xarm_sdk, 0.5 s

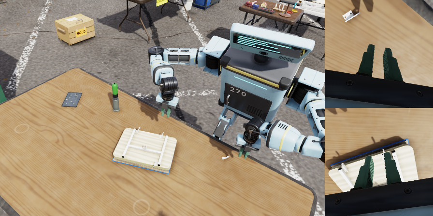R 401 -329 165, 0 -1 -100, -26 97 0, 20. L 339 121 95, 0 1 -100, -34 94 1, 18. Base. Camera 1291 190 1094, -65 -39 -65, -57 82 7
right.set_servo_cartesian([400.5, -328.6, 164.6, -179.7, -0.3, -164.8])
right.set_gripper_position(157)
left.set_servo_cartesian([338.5, 121.1, 95.3, 179.5, 0.2, -160.3])
left.set_gripper_position(136)
base.move(0.0, 0.0, 0.0)

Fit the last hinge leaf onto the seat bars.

right.set_servo_cartesian([398.7, -329.7, 164.6, -179.8, -0.5, -164.8])
left.set_servo_cartesian([320.4, 65.5, 74.4, 179.9, 0.0, -200.4])
